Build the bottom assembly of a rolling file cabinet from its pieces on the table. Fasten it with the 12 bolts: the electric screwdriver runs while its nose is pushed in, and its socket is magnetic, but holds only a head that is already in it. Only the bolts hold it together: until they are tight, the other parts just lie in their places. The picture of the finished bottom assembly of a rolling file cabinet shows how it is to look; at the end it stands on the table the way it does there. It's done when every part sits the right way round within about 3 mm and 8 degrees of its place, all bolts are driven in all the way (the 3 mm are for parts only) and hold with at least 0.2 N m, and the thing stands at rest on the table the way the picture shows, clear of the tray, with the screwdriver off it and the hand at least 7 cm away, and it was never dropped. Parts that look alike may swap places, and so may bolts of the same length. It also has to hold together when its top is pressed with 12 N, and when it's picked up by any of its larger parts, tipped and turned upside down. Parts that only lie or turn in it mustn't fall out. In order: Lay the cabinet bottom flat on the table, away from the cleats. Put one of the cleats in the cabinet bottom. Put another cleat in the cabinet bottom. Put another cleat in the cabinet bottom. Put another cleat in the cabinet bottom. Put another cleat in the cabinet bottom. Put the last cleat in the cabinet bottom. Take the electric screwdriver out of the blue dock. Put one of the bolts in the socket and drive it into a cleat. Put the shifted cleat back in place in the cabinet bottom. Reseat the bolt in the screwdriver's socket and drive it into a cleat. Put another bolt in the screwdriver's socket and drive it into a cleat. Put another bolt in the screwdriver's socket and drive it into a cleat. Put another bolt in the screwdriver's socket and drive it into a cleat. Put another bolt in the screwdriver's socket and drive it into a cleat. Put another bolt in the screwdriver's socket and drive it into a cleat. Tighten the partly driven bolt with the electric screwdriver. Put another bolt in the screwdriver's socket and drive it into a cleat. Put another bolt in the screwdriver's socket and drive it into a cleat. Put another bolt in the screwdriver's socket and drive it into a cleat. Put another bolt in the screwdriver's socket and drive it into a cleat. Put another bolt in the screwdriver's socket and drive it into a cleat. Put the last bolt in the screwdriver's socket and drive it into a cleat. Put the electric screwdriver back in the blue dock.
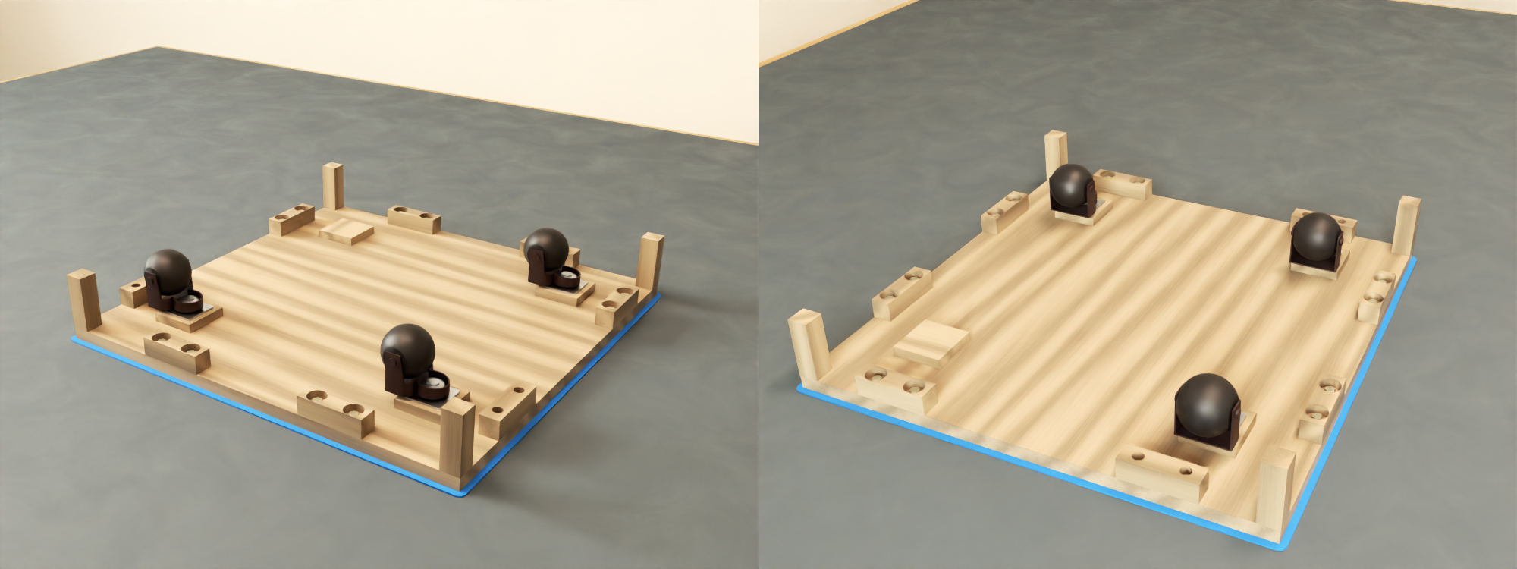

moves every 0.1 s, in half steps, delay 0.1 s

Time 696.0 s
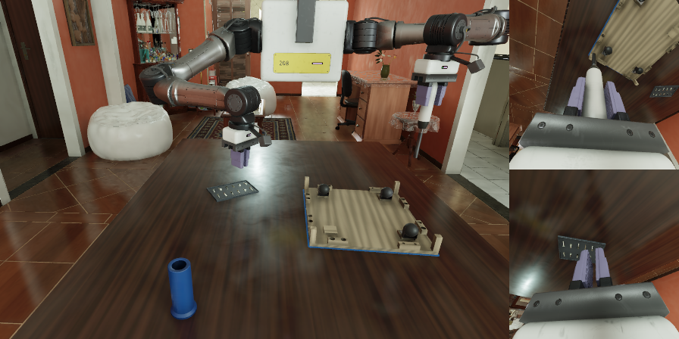C523 R492583454491600505435498424009e427533500 L621541463497600501403498475029e683491513

R444554582510528508500
R445560580510528508500
R451564576510526508500
R458564568508522507500
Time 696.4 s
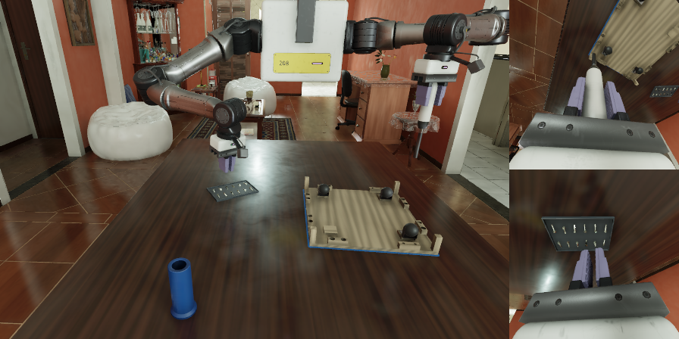C523 R481594471488598514421499439009e418536512 L621541463497600501403498475029e683491513

R468558555507516504500
R483552530504510501500
R495544509
R500526500
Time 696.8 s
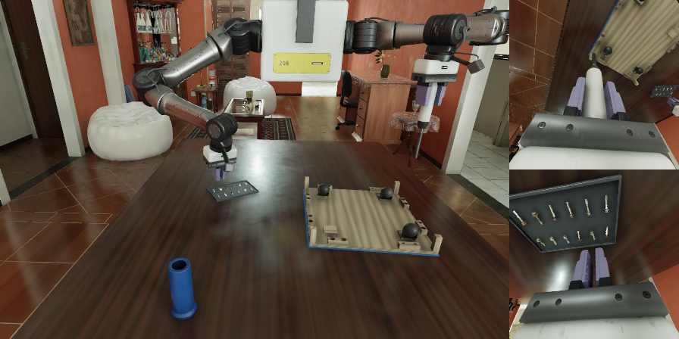C523 R474607483487597520414499449009e414539520 L621541463497600501403498475029e683491513

R501508498
hold
hold
hold
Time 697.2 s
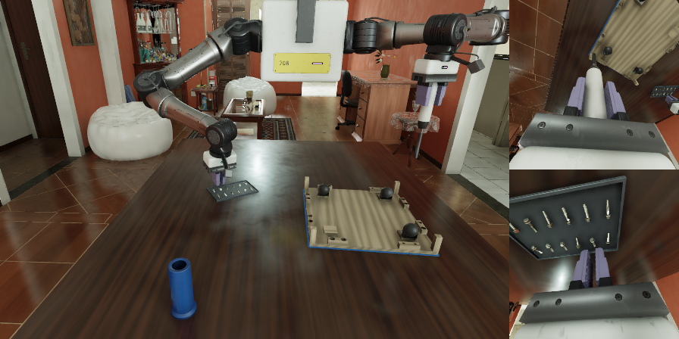C523 R474610483487597520414499449009e415540521 L621541463498600501403498475029e683491513

hold
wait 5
R500504500500498500500
R498510499500494500500
R496514501500492500500
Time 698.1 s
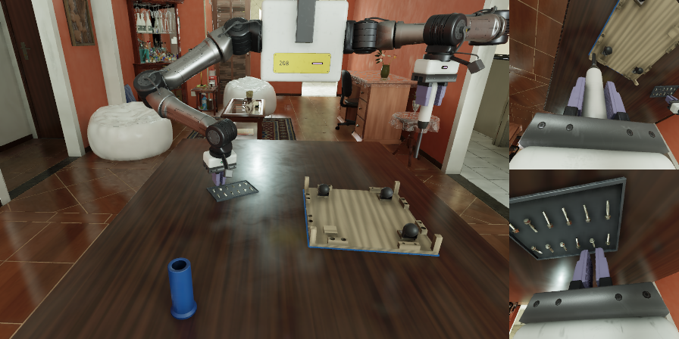C523 R474610482487597520414499448009e415540521 L621541463498600501403498475029e683491513

R497516501500490500500
R498516499
R498514499500496500500
R498510499
